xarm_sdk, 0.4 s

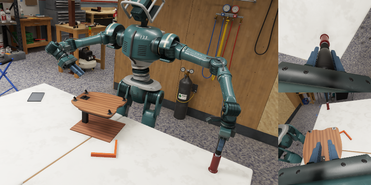R 481 -117 362, -25 78 -57, 95 30 0, 20. L 338 679 158, -1 0 -100, -99 -12 1, 35. Base. Camera 1333 743 808, -80 -44 -41, -52 85 10
right.set_servo_cartesian([481.2, -116.6, 362.1, -179.7, -55.3, 107.0])
right.set_gripper_position(153)
left.set_servo_cartesian([338.1, 678.9, 158.0, 179.2, -0.1, -83.2])
left.set_gripper_position(267)
base.move(0.0, 0.0, 0.0)

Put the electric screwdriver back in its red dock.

right.set_servo_cartesian([481.0, -116.7, 362.6, -179.8, -55.3, 107.1])
left.set_servo_cartesian([339.0, 679.1, 155.9, 179.6, 0.1, -83.1])
left.set_gripper_position(157)
